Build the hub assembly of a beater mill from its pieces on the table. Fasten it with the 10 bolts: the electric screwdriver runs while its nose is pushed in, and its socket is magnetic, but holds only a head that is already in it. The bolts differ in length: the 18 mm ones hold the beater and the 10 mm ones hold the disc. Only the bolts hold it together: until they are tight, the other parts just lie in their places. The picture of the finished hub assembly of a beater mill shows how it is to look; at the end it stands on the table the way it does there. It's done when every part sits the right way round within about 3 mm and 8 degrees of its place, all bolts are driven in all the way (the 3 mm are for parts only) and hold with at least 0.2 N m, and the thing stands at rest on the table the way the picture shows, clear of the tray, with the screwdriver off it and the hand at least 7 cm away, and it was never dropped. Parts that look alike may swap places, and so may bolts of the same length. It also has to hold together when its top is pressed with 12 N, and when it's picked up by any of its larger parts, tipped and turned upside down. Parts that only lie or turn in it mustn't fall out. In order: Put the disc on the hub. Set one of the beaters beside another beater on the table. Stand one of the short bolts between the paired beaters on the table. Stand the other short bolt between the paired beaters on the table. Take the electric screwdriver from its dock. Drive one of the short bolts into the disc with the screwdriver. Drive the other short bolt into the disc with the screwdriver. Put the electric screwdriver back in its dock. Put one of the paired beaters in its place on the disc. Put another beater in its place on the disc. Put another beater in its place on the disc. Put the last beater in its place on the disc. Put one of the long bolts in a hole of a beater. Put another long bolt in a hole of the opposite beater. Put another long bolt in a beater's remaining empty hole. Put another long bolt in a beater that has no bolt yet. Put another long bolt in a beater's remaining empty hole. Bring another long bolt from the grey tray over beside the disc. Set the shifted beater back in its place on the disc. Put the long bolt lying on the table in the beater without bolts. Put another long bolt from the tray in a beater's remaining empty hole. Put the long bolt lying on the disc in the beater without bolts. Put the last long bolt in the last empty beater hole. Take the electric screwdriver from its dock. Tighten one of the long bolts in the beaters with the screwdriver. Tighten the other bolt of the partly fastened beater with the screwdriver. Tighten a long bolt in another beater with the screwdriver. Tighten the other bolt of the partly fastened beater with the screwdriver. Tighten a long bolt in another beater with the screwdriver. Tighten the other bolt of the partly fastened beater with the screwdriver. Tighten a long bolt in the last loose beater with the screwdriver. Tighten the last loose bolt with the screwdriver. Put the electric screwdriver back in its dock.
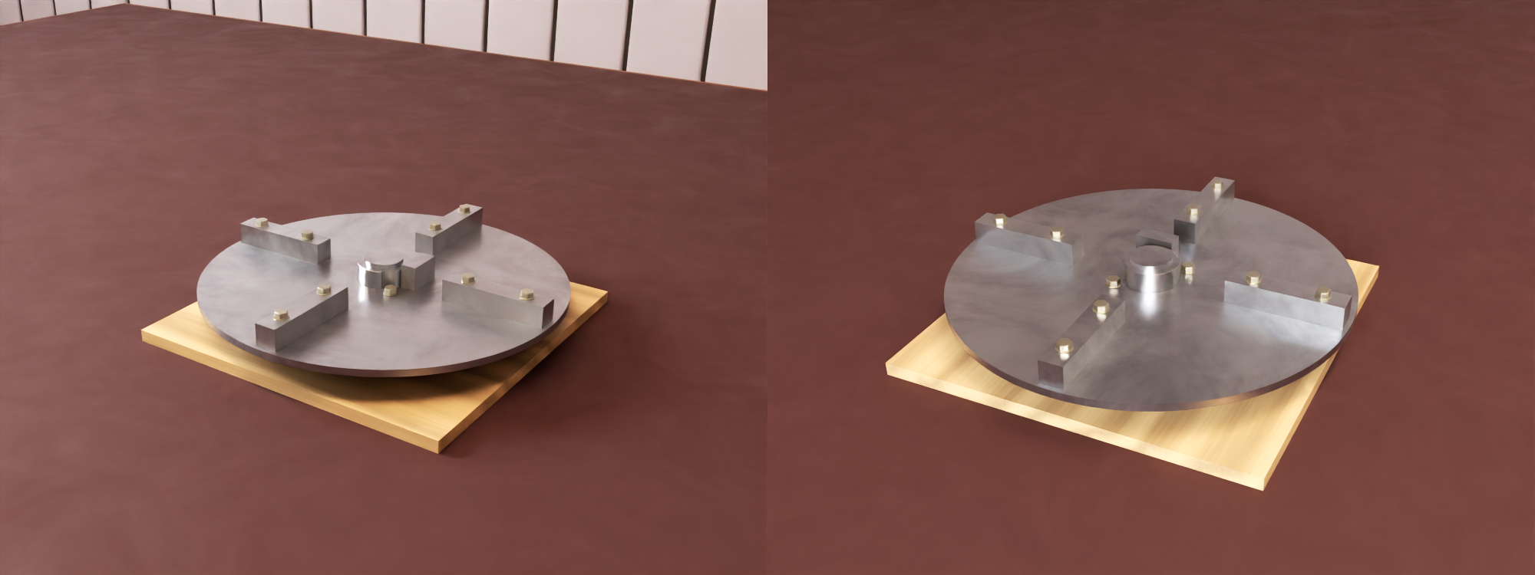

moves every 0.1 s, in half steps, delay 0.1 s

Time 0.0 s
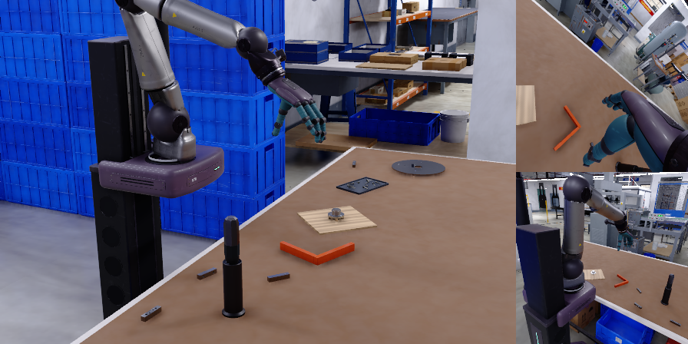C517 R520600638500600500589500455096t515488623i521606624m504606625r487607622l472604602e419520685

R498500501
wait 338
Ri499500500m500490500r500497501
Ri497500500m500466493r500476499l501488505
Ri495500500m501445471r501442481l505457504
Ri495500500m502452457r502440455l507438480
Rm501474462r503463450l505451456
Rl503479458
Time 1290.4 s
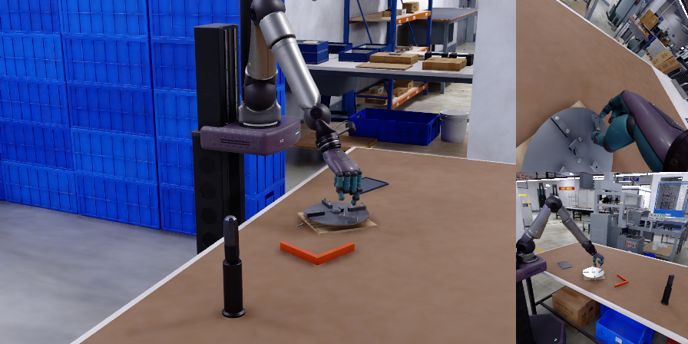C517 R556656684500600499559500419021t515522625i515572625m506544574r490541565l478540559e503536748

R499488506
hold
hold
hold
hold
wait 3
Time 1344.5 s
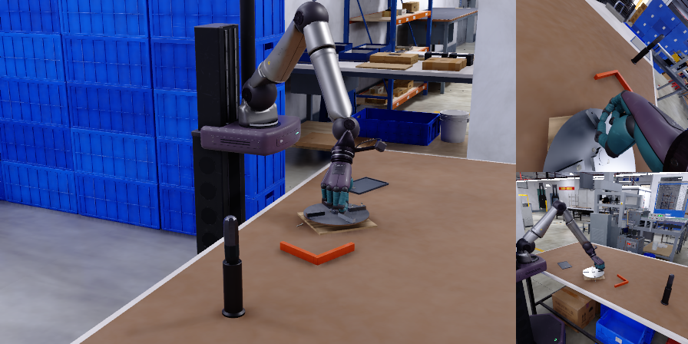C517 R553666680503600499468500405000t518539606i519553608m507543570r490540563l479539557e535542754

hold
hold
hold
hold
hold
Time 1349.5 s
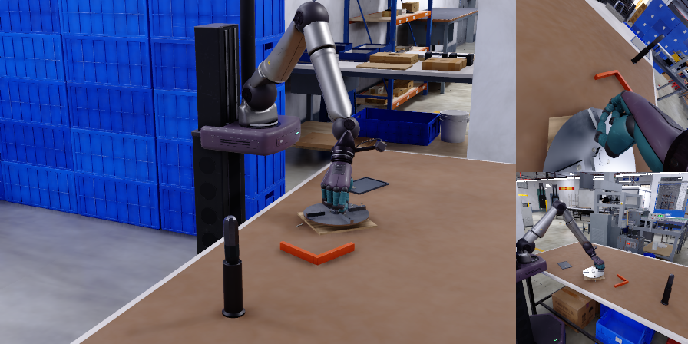C517 R553666680503600499468500405000t518539606i519553608m507543570r490540563l479539557e535542754

hold
hold
hold
hold
hold
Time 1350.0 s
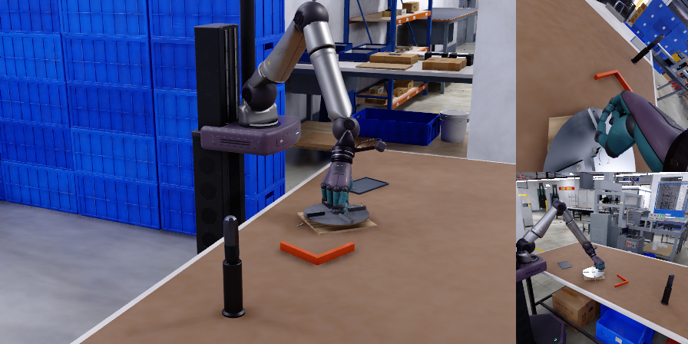C517 R553666680503600499468500405000t518539606i519553608m507543570r490540563l479539557e535542754

hold
hold
hold
hold
hold
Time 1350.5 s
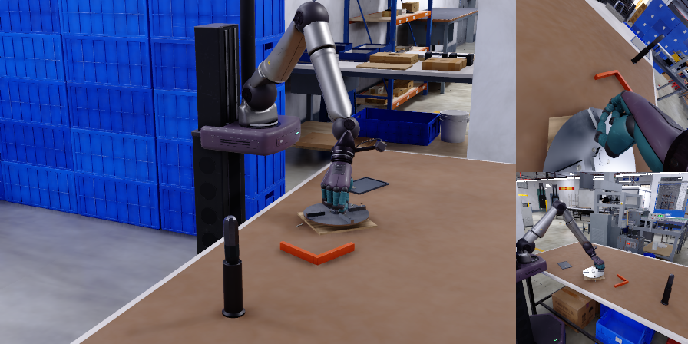C517 R553666680503600499468500405000t518539606i519553608m507543570r490540563l479539557e535542754

hold
hold
hold
hold
hold
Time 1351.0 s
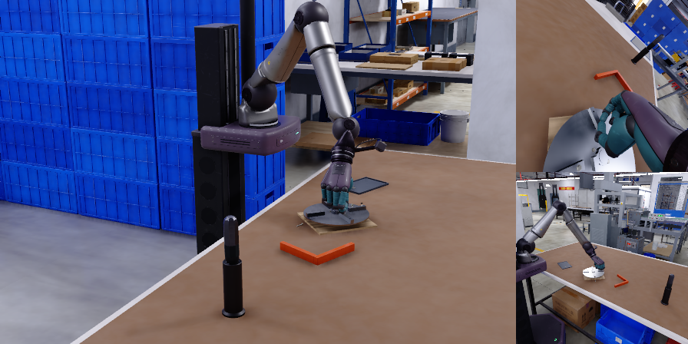C517 R553666680503600499468500405000t518539606i519553608m507543570r490540563l479539557e535542754

Rt499501499
hold
hold
Rt500501500
hold
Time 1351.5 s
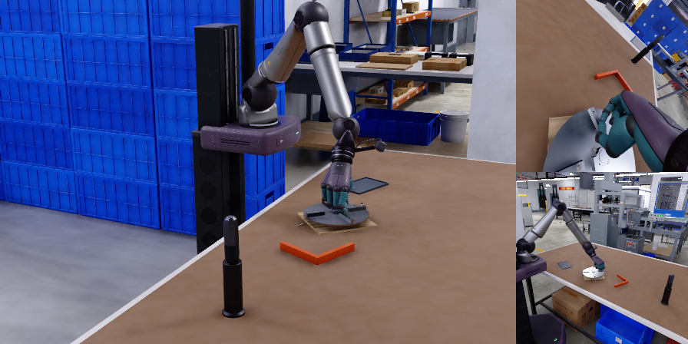C517 R553666680503600499468500405000t517539606i519553608m507543570r490540563l479539557e535542754

hold
hold
Ri500498499
hold
hold
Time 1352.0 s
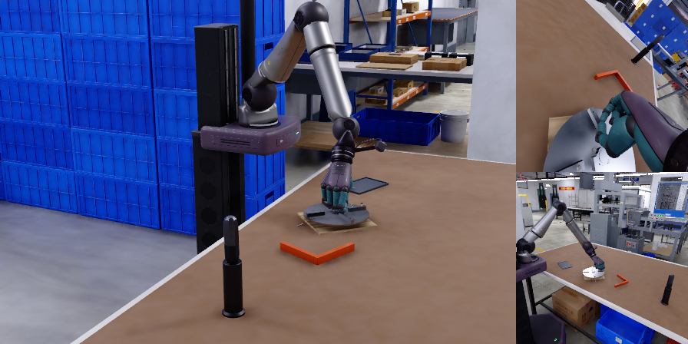C517 R553666680503600499468500405000t517539606i519553608m507543570r490540563l479539557e535542754

hold
hold
hold
hold
hold
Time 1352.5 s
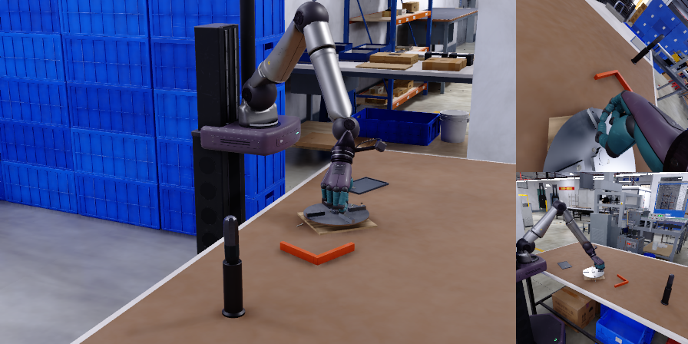C517 R553666680503600499468500405000t517539606i519553608m507543570r490540563l479539557e535542754

Rt501501499
hold
hold
Ri500499499
hold
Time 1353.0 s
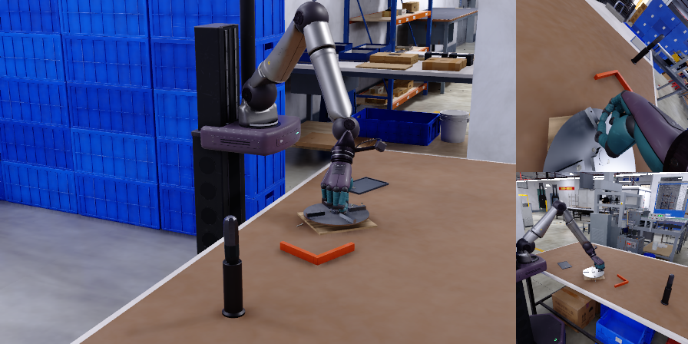C517 R553666680503600499468500405000t518539606i519552607m507543570r490540563l479539557e535542754

Rt500501500
hold
hold
hold
hold
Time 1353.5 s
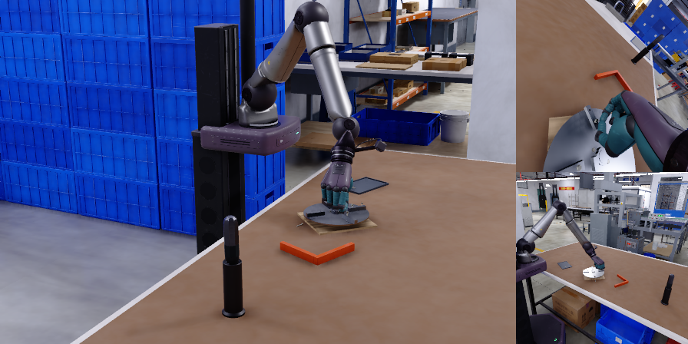C517 R553666680503600499468500405000t518540606i519552607m507543570r490540563l479539557e535542754

hold
hold
hold
hold
hold
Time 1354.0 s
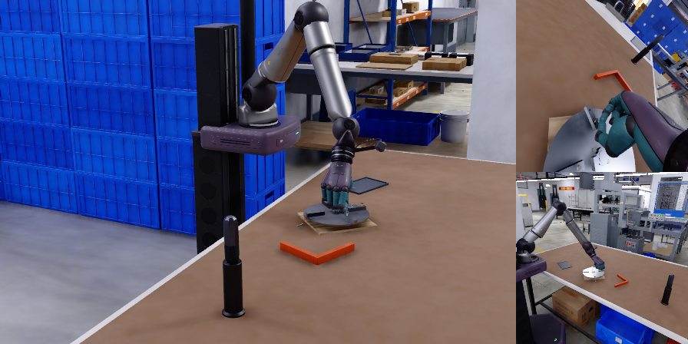C517 R553666680503600499468500405000t518540606i519552607m507543570r490540563l479539557e535542754

hold
hold
hold
hold
hold
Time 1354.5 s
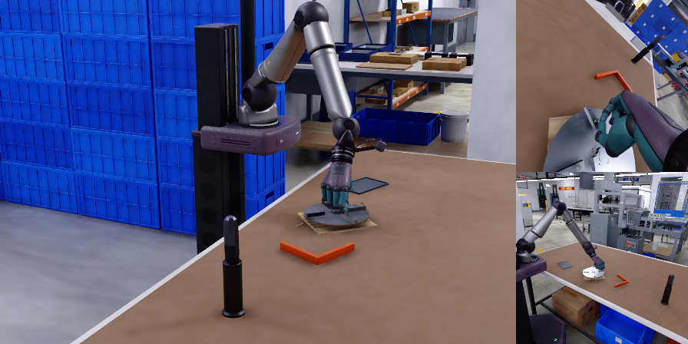C517 R553666680503600499468500405000t518540606i519552607m507543570r490540563l479539557e535542754

hold
hold
hold
hold
hold
